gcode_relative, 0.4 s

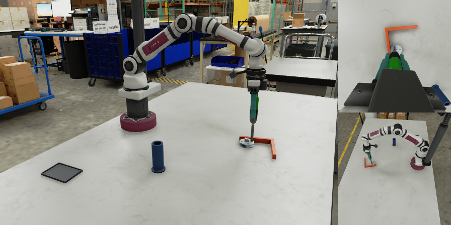R 522 42 132, 4 2 -100, 10 -100 -1, 27. Camera 748 -943 504, -49 80 -35, 86 51 -3

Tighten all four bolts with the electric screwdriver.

G91 G1 X-13.5 Y-11.1 Z-0.3 A2.2 B-7.7 C-0.1 S0.0
